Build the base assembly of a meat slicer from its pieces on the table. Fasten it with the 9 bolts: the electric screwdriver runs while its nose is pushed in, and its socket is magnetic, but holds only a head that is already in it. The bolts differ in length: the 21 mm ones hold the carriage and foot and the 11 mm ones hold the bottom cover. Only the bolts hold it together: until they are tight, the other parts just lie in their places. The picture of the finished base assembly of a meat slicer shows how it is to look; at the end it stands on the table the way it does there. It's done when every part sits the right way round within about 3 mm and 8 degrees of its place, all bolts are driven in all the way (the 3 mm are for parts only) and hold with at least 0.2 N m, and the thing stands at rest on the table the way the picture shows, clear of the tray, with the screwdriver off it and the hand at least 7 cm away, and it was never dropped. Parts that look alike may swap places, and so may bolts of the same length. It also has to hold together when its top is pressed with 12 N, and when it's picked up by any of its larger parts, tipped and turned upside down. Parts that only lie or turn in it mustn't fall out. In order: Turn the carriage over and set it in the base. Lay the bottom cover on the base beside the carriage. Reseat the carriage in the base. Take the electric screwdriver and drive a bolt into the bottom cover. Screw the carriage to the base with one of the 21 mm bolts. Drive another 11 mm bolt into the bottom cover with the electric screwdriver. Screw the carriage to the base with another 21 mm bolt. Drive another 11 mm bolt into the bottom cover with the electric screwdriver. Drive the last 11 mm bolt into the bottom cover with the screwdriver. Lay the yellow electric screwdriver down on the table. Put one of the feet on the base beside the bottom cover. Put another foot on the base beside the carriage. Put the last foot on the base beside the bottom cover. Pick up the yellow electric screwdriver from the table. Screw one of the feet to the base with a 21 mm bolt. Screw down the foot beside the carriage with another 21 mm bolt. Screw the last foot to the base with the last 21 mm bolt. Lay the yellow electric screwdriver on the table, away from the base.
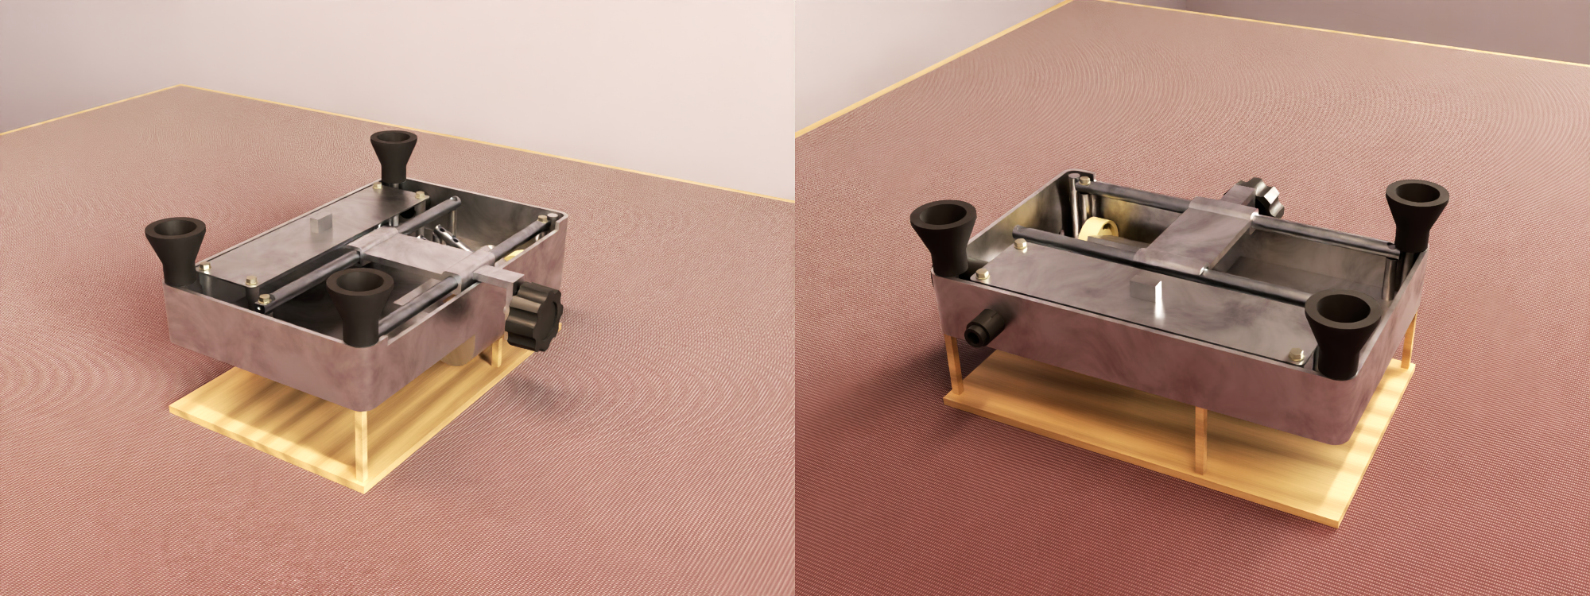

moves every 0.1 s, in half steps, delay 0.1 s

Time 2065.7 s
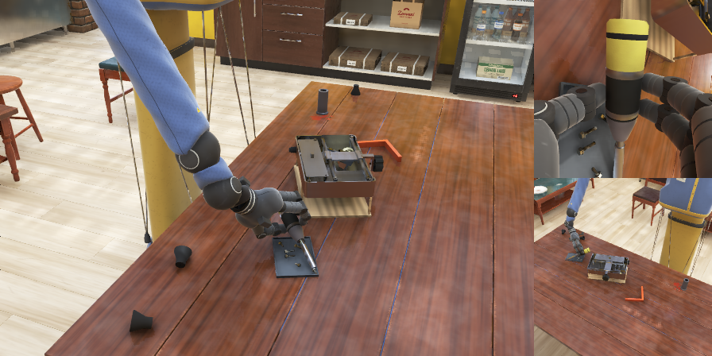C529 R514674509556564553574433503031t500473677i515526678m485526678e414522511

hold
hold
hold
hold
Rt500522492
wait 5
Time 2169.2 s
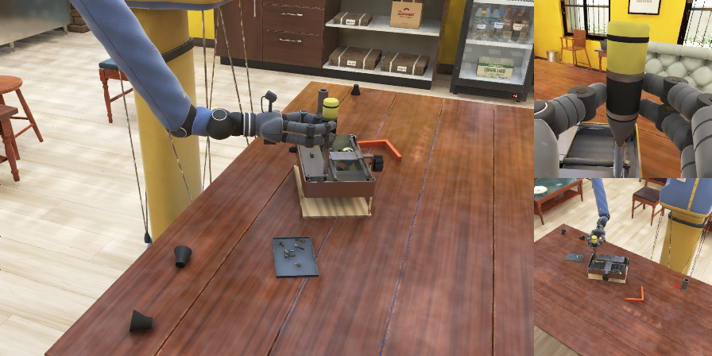C529 R537628546600505506506500400030t500474676i515527678m485527678e407528514

hold
hold
hold
hold
hold
hold
hold
hold
hold
hold
hold
hold
hold
hold
hold
hold
hold
hold
Ri500483495
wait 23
Rm500482494
hold
hold
hold
R498502504
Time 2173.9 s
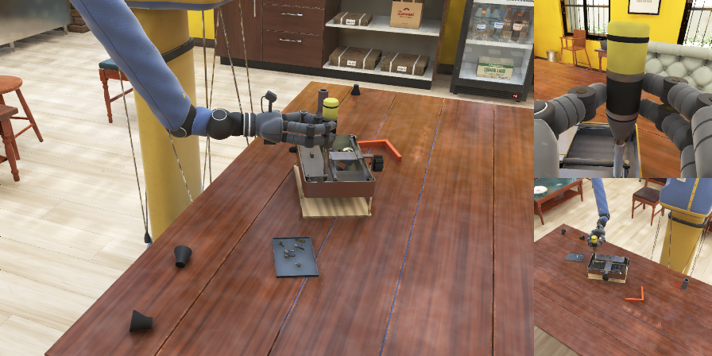C529 R536628546600505506506500400030t500474676i515527678m485527678e407528514

R498506504
R498506504
hold
Rt500520493
R498502502
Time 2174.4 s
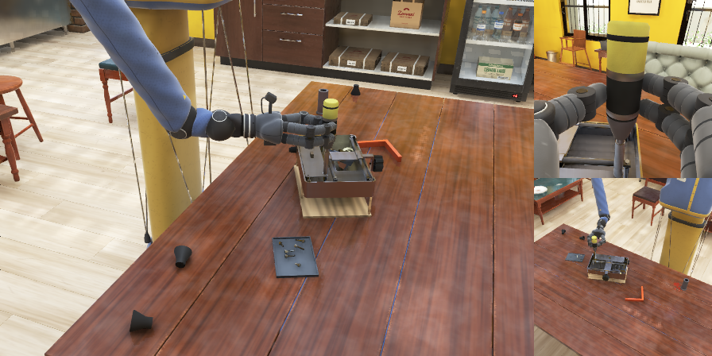C529 R537628546600504506506500400030t500474676i515527678m485527678e407529514

hold
hold
hold
hold
R498498502
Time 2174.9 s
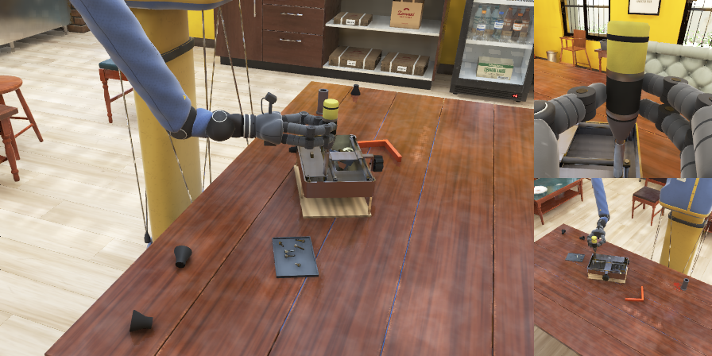C529 R537629546600505506506500400031t500473677i515527678m485527678e407529514

R496494502
hold
hold
hold
hold
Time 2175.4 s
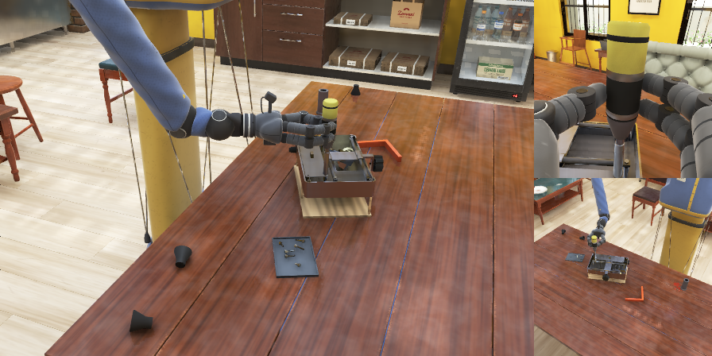C529 R536628546600505506506500400031t500473677i515527678m485527678e407528514

hold
hold
hold
hold
hold
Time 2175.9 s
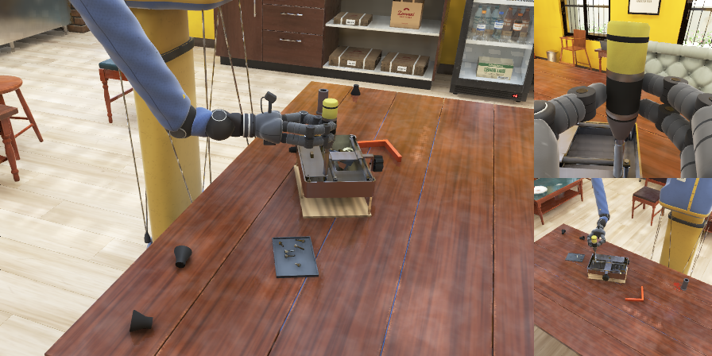C529 R536628546600505506506500400031t500473677i515527678m485527678e407528514

hold
hold
hold
hold
hold
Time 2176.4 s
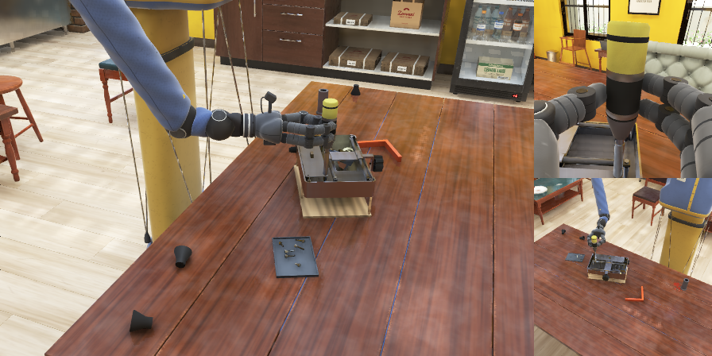C529 R536628546600505506506500400031t500473677i515527678m485527678e407528514

hold
hold
hold
hold
hold
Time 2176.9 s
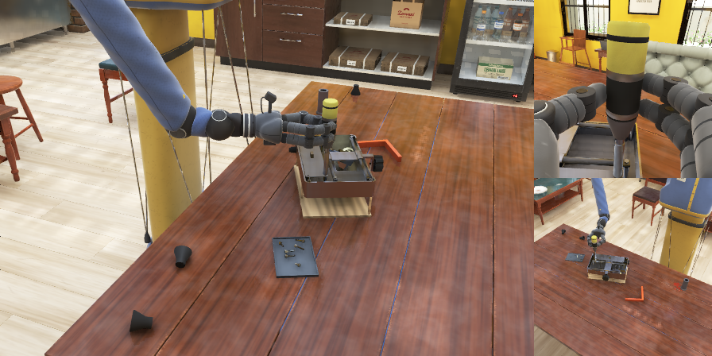C529 R536628546600505506506500400031t500473677i515527678m485527678e407528514

hold
hold
hold
hold
hold
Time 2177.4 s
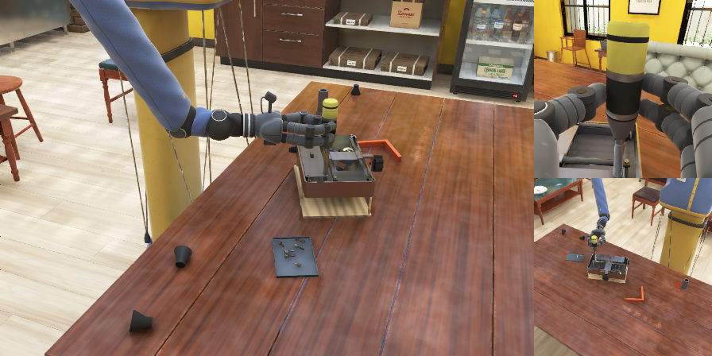C529 R536628546600505506506500400031t500473677i515527678m485527678e407528514

hold
hold
hold
hold
hold
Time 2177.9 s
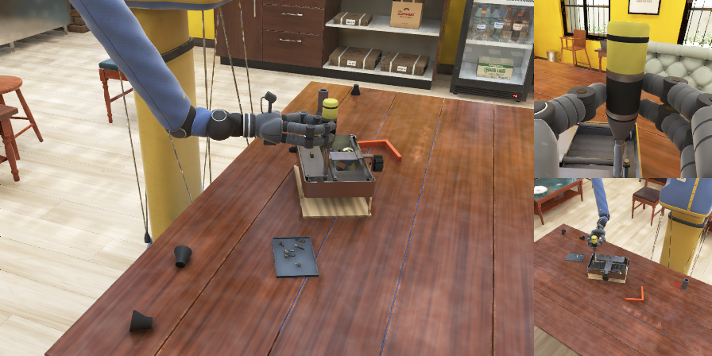C529 R536628546600505506506500400031t500473677i515527678m485527678e407528514

hold
hold
hold
hold
hold
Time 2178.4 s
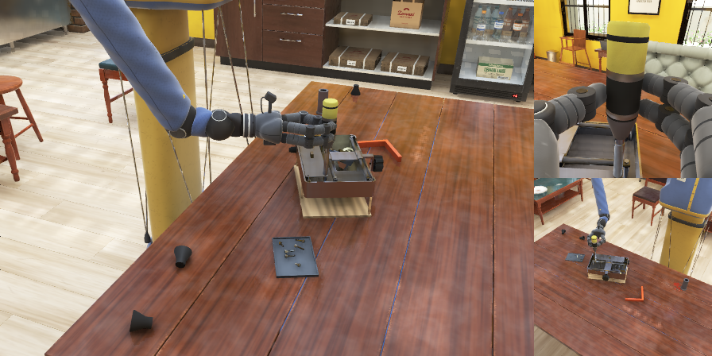C529 R536628546600505506506500400031t500473677i515527678m485527678e407528514

hold
hold
hold
hold
hold
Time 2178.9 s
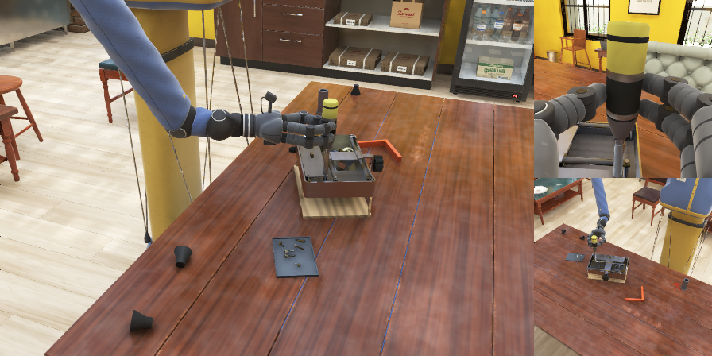C529 R536628546600505506506500400031t500473677i515527678m485527678e407528514

hold
hold
hold
hold
hold
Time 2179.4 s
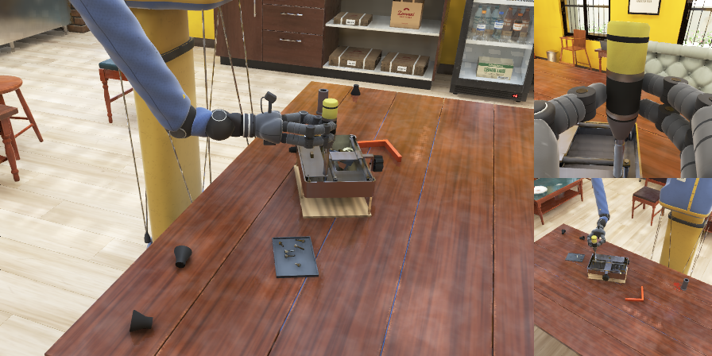C529 R536628546600505506506500400031t500473677i515527678m485527678e407528514

hold
hold
hold
Rt500521492
hold
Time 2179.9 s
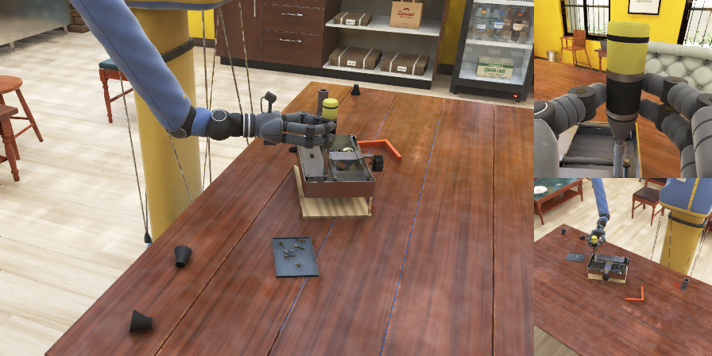C529 R536628546600505506506500400031t500473677i515527678m485527678e407528514

hold
hold
hold
hold
hold
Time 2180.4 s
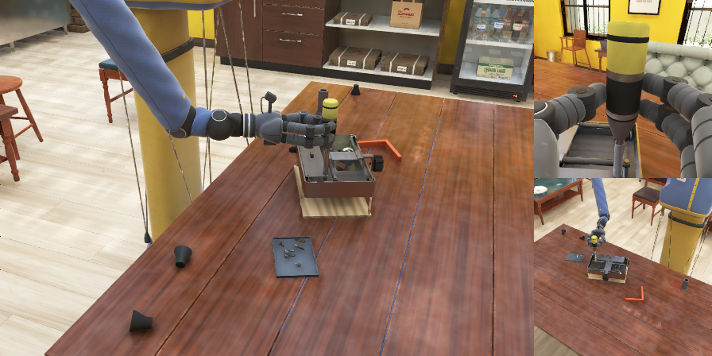C529 R536628546600505506506500400030t500473676i515527678m485527678e407528514

hold
hold
hold
hold
hold
